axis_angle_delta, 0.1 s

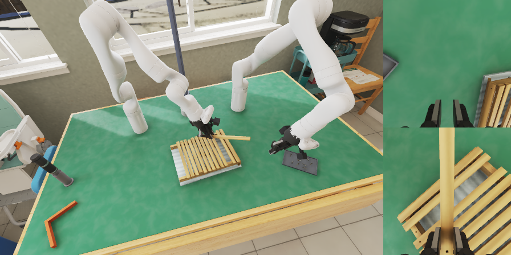R 345 55 132, 7 39 -92, 80 -58 -18, 15. L 507 315 108, -18 -36 -92, 10 -93 35, 15. Camera 908 -95 795, -69 8 -72, 21 97 -10

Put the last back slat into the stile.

right position: -0.9 1.1 -0.8; rotation: -0.39 0.42 -0.82 12.3; gripper: 0.0
left position: 0.7 1.9 -0.8; rotation: 0.30 -0.41 -0.86 12.8; gripper: 1.5
